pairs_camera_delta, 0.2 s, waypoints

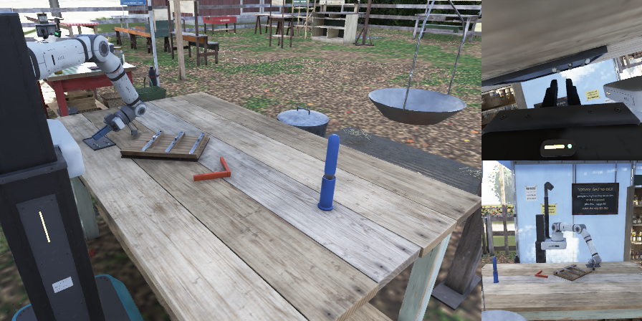R -628 -102 1458, -67 63 -38, 61 18 -77, 15. Base. Camera 578, 0 -90 -44

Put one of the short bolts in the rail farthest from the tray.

position x=-2 y=+8 z=+6 rotation rx=-0.3 ry=+0.2 rz=+0.0 grip=-4 | base forward=+0 left=+0 turn_left=+0.0
